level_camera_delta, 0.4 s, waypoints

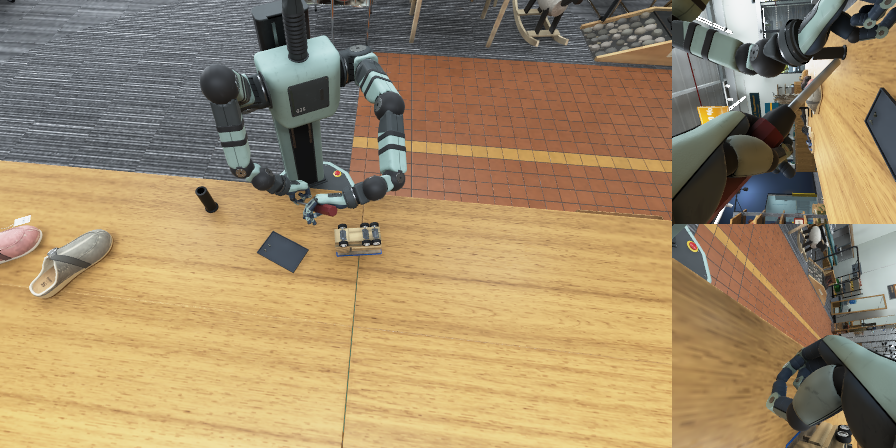R -126 931 613, 24 93 -26, 73 1 69, 0, tips 14 34 90, 16 45 91, 6 36 58, -9 35 52. L -77 804 463, -53 64 -56, 85 41 -33, 0, tips 15 -53 99, 18 -65 105, 4 -33 102, -10 -49 102. Base. Camera 983, -1 87 49, 100 1 0

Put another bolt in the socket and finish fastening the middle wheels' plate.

R507492489500500500500t500501499i500498499m500500500r500500500 L495501501502500501500t502475482i500508499m501508495r500499500 B500500500
